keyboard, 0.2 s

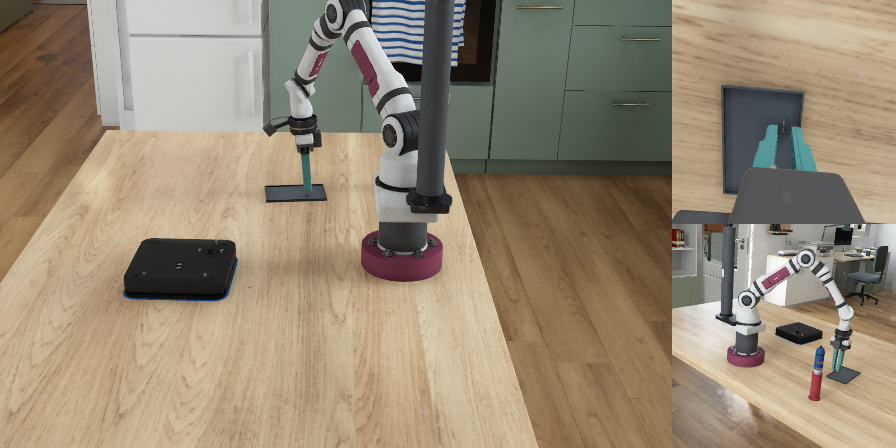R -60 858 2155, 7 100 0, 10 0 -100, 13. Camera 893, 0 41 91, 100 -1 0

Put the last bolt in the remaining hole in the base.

> a6 f9 x2
